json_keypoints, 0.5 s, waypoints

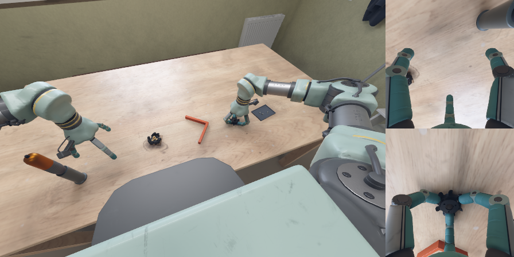R 452 -389 760, 0 1 -100, -88 48 0, 38, tips 0 -28 133, 24 14 132, -23 13 132. L 452 240 868, -1 0 -100, -15 99 0, 142, tips 0 82 146, 71 -41 146, -71 -41 147. Base. Camera 94 -24 1348, 54 -19 -82, -33 -94 0
{"right": {"points": [452.6, -389.3, 880.2, 477.9, -402.7, 760.1, 426.6, -374.6, 760.3], "thumb": [0.0, -27.7, 132.7], "index": [23.6, 13.8, 132.4], "middle": [-23.2, 13.3, 132.3]}, "left": {"points": [453.3, 239.4, 988.4, 440.0, 319.6, 868.6, 464.5, 159.4, 868.2], "thumb": [0.0, 82.2, 146.4], "index": [71.1, -40.9, 146.5], "middle": [-70.9, -41.1, 146.7]}, "base": [0.0, 0.0, 0.000]}

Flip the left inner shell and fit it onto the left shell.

{"right": {"points": [452.5, -389.0, 895.7, 471.3, -399.1, 775.6, 433.0, -378.1, 775.8], "thumb": [0.0, -22.7, 130.8], "index": [20.6, 9.4, 130.4], "middle": [-22.1, 10.6, 132.1]}, "left": {"points": [451.3, 243.5, 1002.4, 444.4, 296.9, 875.4, 457.1, 162.5, 890.9], "thumb": [0.0, 66.1, 146.7], "index": [54.2, -31.1, 146.9], "middle": [-55.4, -32.3, 147.1]}, "base": [0.0, 0.1, 0.000]}
